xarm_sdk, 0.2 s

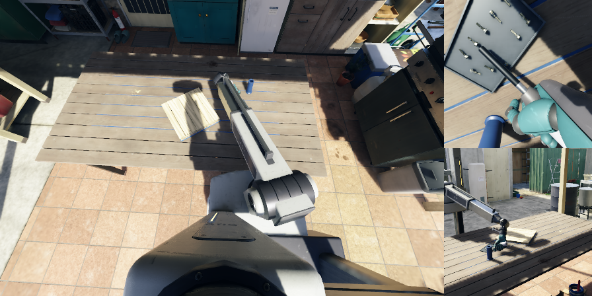R 791 66 40, 42 -86 -28, 6 33 -94, 0, tips 35 64 102, 19 32 74, 5 29 74, -8 26 69, -20 27 70. Base. Camera 11 174 884, 36 1 -93, 3 -100 0
arm.set_servo_cartesian([791.4, 66.0, 39.7, -106.6, 10.8, -157.3])
arm.set_gripper_position(0)
arm.move_thumb(35.3, 64.3, 102.1)
arm.move_index(18.9, 32.1, 74.2)
arm.move_middle(5.3, 29.0, 74.2)
arm.move_ring(-8.5, 25.9, 68.9)
arm.move_little(-19.5, 27.1, 70.4)
base.move(0.0, 0.0, 0.0)

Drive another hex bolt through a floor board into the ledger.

arm.set_servo_cartesian([789.2, 64.8, 38.4, -106.8, 11.0, -157.5])
arm.move_thumb(34.2, 65.4, 101.5)
arm.move_index(18.8, 31.6, 73.2)
arm.move_middle(5.3, 28.9, 74.6)
arm.move_ring(-9.2, 28.9, 52.9)
arm.move_little(-17.4, 27.2, 49.1)
base.move(0.0, -0.1, 0.0)
